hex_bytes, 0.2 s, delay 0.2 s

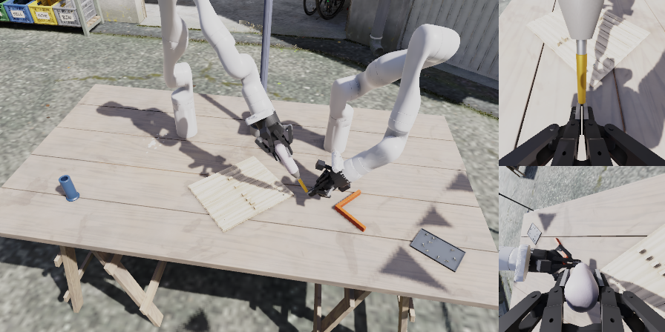R 113 790 919, 45 79 -42, -86 50 3, 35. L 234 953 898, -66 74 11, 16 0 99, 2. Camera 1017, 0 68 73, 100 0 0

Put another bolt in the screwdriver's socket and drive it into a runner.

805801800800800800B3D800800800800800800C7A
